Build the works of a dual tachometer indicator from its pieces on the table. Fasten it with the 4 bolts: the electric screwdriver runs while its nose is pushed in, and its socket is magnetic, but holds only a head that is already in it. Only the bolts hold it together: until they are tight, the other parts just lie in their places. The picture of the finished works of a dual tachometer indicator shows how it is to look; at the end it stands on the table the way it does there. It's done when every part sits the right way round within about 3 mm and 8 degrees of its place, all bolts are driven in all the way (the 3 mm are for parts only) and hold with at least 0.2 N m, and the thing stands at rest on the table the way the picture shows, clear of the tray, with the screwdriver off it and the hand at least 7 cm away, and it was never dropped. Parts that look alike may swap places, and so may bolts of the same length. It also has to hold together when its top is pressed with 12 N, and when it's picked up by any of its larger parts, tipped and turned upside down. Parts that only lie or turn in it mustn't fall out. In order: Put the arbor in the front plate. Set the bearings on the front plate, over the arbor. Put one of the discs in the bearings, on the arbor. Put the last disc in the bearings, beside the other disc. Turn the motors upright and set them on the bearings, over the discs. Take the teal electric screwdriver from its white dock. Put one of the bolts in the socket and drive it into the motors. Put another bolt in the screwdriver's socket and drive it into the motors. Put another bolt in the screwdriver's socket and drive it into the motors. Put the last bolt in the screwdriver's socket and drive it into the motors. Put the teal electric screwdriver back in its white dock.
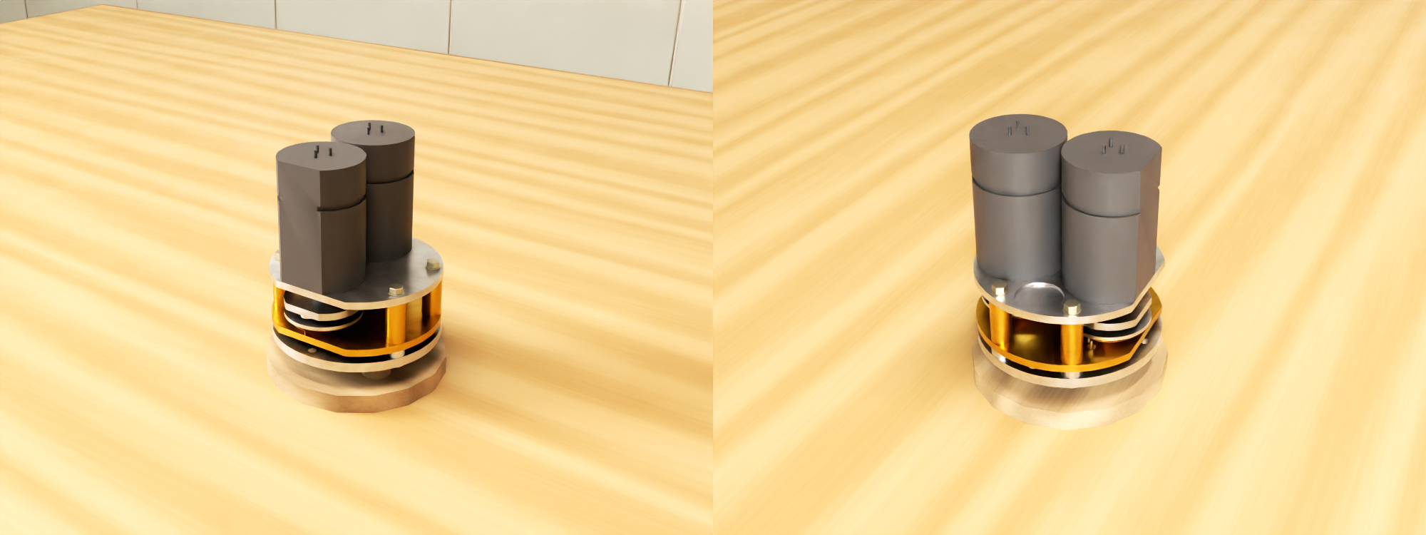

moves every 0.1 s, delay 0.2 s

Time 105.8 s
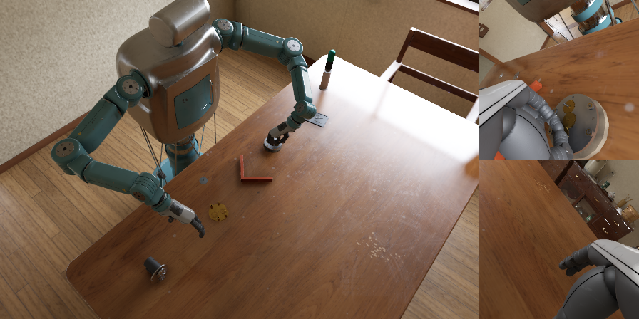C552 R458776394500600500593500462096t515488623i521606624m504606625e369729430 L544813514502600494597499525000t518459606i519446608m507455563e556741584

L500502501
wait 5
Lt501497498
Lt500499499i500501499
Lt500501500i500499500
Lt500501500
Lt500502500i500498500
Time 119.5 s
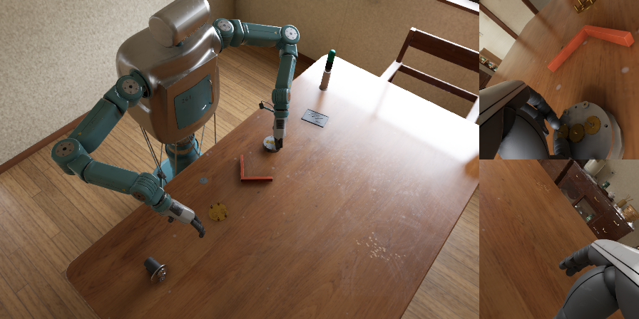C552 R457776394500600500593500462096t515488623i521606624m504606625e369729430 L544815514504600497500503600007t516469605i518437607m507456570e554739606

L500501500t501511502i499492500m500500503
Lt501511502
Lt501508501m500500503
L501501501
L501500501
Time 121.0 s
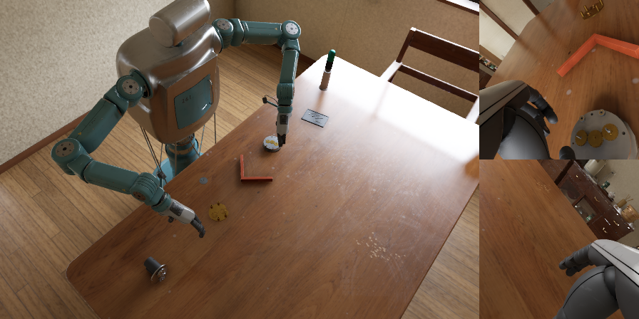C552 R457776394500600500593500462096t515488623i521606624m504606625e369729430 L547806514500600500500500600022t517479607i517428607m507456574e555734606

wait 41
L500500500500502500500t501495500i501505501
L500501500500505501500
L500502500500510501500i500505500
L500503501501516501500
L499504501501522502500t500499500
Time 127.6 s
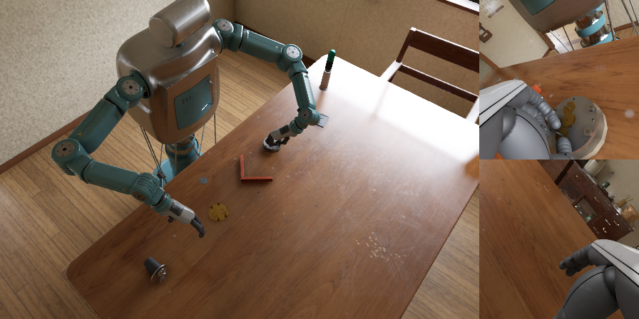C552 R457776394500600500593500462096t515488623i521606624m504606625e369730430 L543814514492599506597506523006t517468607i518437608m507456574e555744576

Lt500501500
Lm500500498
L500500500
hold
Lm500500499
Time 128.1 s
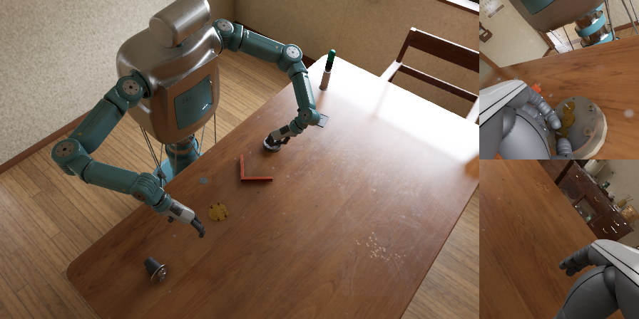C552 R457776394500600500593500462096t515488623i521606624m504606625e369730430 L543814514492599507597506523008t517470606i518438608m507456571e555744576

hold
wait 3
L501501500
L501502500
hold
L501502500500499500500
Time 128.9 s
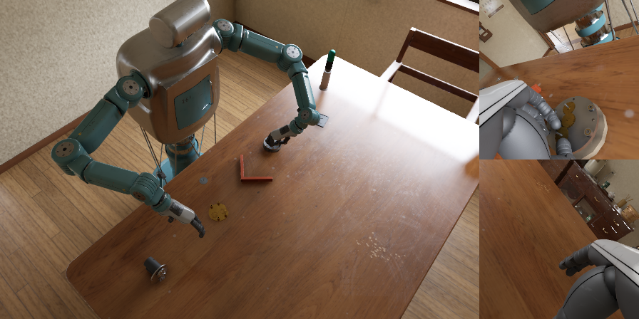C552 R457776394500600500593500462096t515488623i521606624m504606625e369730430 L543814514492599506597506523008t517470606i518438608m507456570e555744576

L501502500502492501500
L501502500503485501500
L500501501500482498500
L499501502497482494500
L499501502493482490500
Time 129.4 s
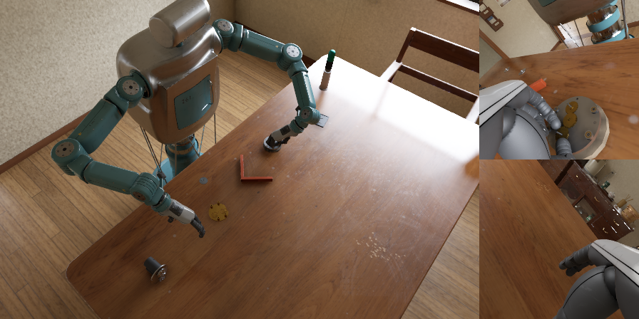C552 R457776394500600500593500462096t515488623i521606624m504606625e369730430 L543815514492599507592505539007t517470605i518439608m507456570e555744581

L499501502491481489500
L499501501494481493500e501492528
L500501501497481498500i500501500
L501501501498482500500
L501502501499482500500
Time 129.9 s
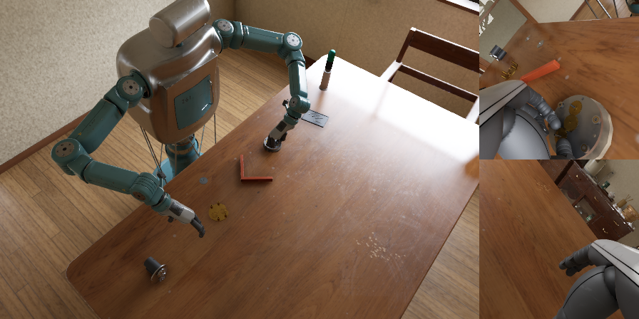C552 R457776394500600500593500462096t515488623i521606624m504606625e369730430 L544814514504600497574499567008t517470606i518439607m507456570e556740595

L500502501499481501500i500501500
L501502500499481501500
L501502500499481501500
L502501500500481500500e500493507
L502501500500481500500t501499500
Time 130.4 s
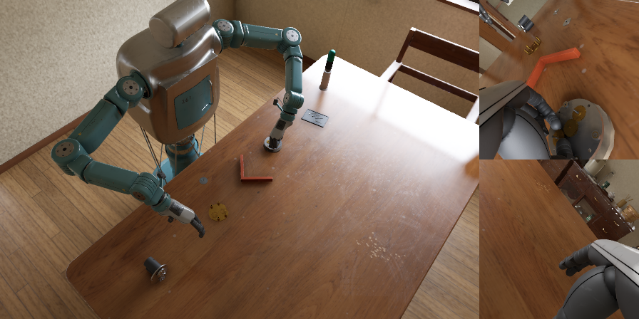C552 R457776394500600500593500462096t515488623i521606624m504606625e369730430 L543815514504600496549501587007t517470606i518440607m507456570e555739601

L502501500499481501500
L501502500499481501500
L500501501500482501500
L500501501500482501500
L500502501499483500500
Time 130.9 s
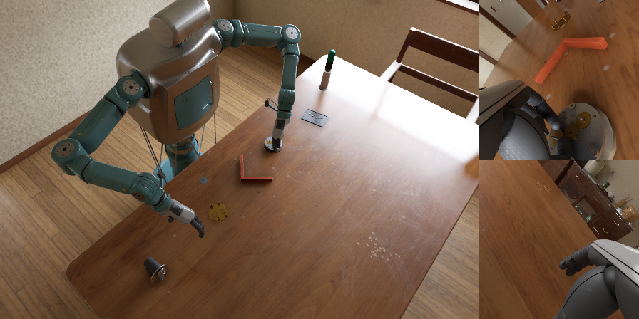C552 R457776394500600500593500462096t515488623i521606624m504606625e369730430 L544814514505600497521502598006t518469606i518440607m507456570e555738604

L500502500499489500500t500503500i500498500m500500501
Lt500506501i499493500m499500502
Lt500507499i499490500m499500504
Lt500508501i499491500
L499501501t500507501i499493500m500500502
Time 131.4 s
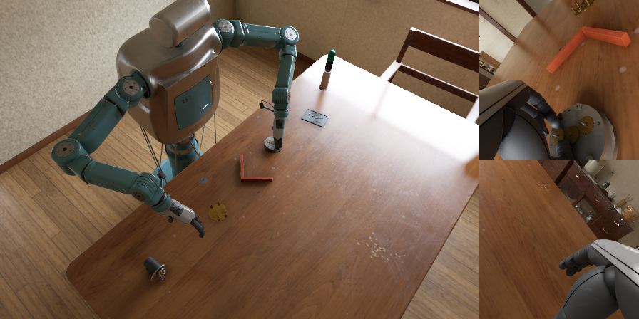C552 R458776394500600500593500462096t515488623i521606624m504606625e369730430 L544814514504600497502503600014t517474606i517433607m506456572e553741607

Lt500504501i499494501
hold
hold
L499500500t500499500i500502499m500500499
L499498500m500500498
L500496500m500500497
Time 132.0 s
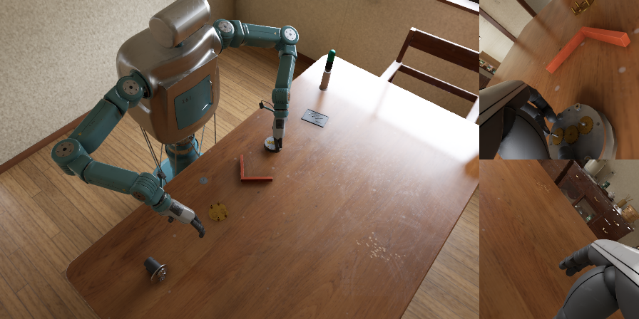C552 R457776394500600500593500462096t515488623i521606624m504606625e369730430 L544814515504600497502503600023t516479606i516425608m506456574e553741607

L501493501i500501500
L503488500502500502500i500501500
L505484499504500504500i500500501m500500503
L506482499
L505484500
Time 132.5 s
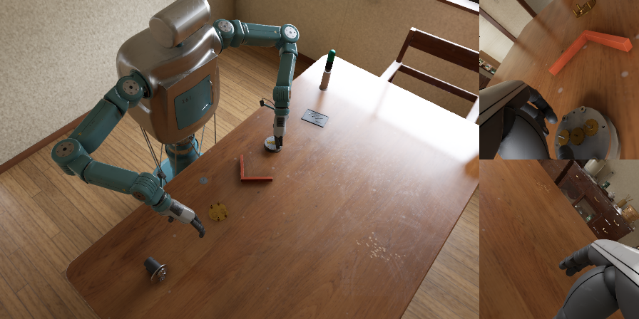C552 R458776394500600500593500462096t515488623i521606624m504606625e369730430 L545810515502600499502501600021t516478606i517428607m506456572e554738607

L503491501
hold
L501500500
hold
hold
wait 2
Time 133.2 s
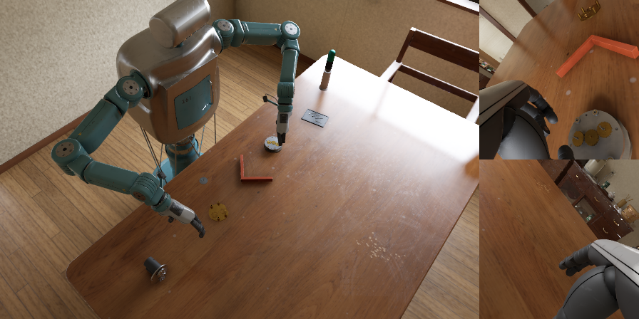C552 R458776394500600500593500462096t515488623i521606624m504606625e369730430 L546806515501600500502500600021t516478606i517427608m506456574e554736608

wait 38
Lt500498500i500502500
L500500500500503501500t501496500i501505500
L499501500500506501500
L499502499500512501500t501497500i501505500e503494494
L499504499500518502500i500503500
L500504498500524502500t500498500
L500505498500527503500t500502500
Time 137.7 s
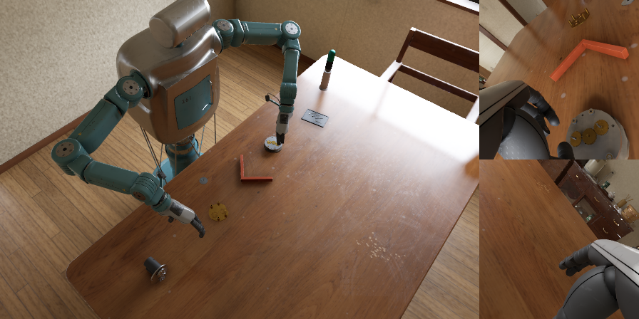C552 R457776394500600500593500462096t515488623i521606624m504606625e369730430 L546806515499600500518500598014t517474606i518433608m506456574e555734606

L499505498500529503500t500501500i500502499m500500498
L499506499500530503500m500500497
L498506499500530503500
L498506499500529503500m500500498
L499506499500529503500t500499500
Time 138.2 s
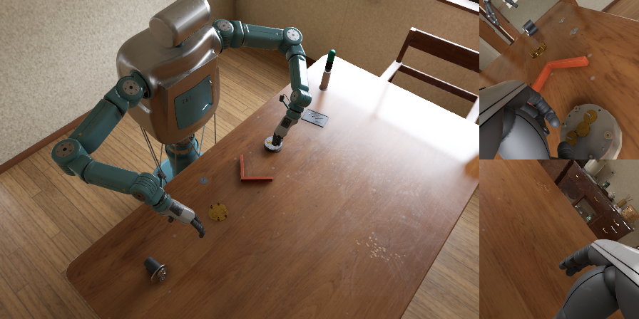C552 R458776394500600500593500462096t515488623i521606624m504606625e369730430 L545809514494600502564502577013t517474606i518435607m506456572e556739596

L499506499500529503500t500498500i500498501m500500502
L499506499500525502500m500500503
L499507499500521501500m500500502e498503474
L500506499500515501500m500500502
L501505499500509500500
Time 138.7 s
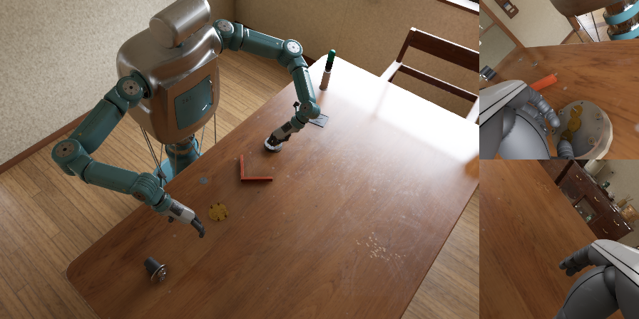C552 R458776394500600500593500462096t515488623i521606624m504606625e369730430 L545812514491599505592506540012t517472606i518434608m506456573e556744582

L500504500501504500500
L500503500t500498500i500502500
Lt500495500i500505500
hold
Li500505500
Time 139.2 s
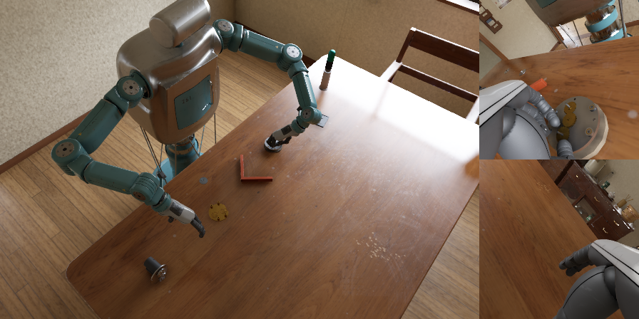C552 R458776394500600500593500462096t515488623i521606624m504606625e369730430 L545814513491599507595506532010t517471606i518435608m506456574e555744578

Li501505500
Lt500502500i500502499m500500499
Lm500500498
Lt500501499m500500497
Lt500499499i500502499
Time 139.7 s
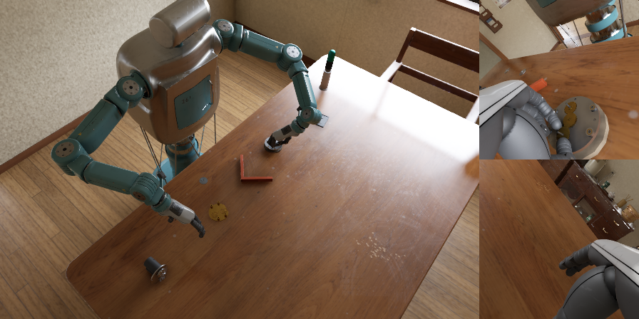C552 R457776394500600500593500462096t515488623i521606624m504606625e369730430 L545814513491599507595506532007t517470606i518439608m506456573e555744578

Lm500500498
hold
hold
hold
L500501500501494501500
L500501500503486502500
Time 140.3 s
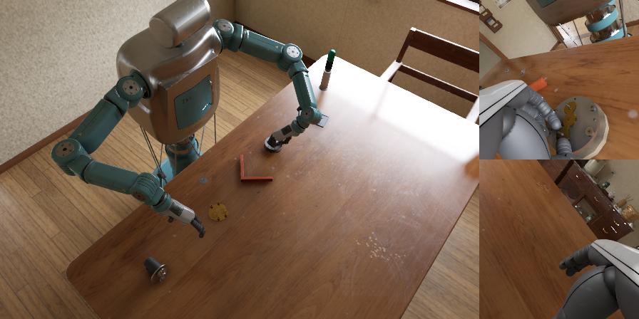C552 R457776394500600500593500462096t515488623i521606624m504606625e369730430 L545814513491599507595506532007t517470606i518439608m506456571e555744578

L500500500501482499500
L500500501498482494500
L499500502494482489500
L499500502492482487500
L499500501494481492500e501490527
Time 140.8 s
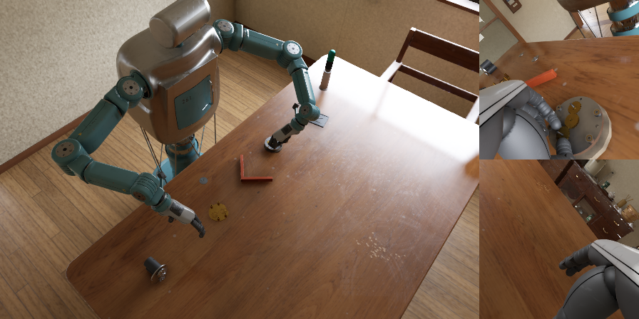C552 R458776394500600500593500462096t515488623i521606624m504606625e369730430 L545814513494600505584502555007t517470606i518439608m506456571e556743588

L499500501497481497500t501499500
L500500501498482500500
L500501501499482500500
L500501500499482501500
L500501500499482501500
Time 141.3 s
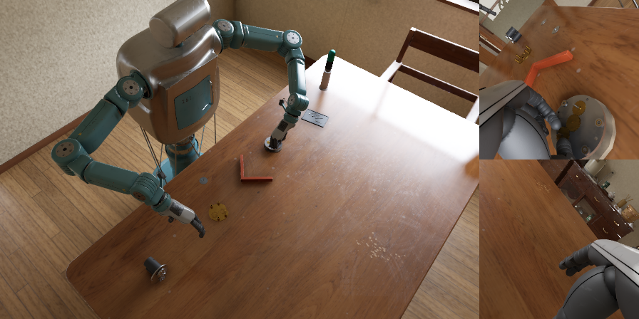C552 R458776394500600500593500462096t515488623i521606624m504606625e369730430 L545814514504600497561500579007t517470607i518439608m506456571e556739599

L500501500499482501500
L500501500500482500500
L500500501500481500500
L500500501499481500500
L499500500499482501500
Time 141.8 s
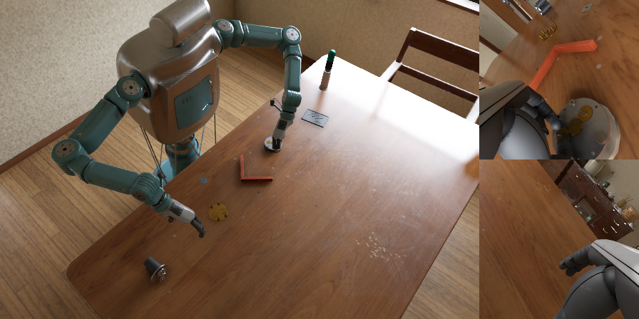C552 R457776394500600500593500462096t515488623i521606624m504606625e369730430 L545814514504600498532501595006t517469607i518440607m506456571e555738603

L499500500499482501500
L500500500499481501500
L500500500499482500500i500501500
L500500500499488500500
Lt500501500i500499500
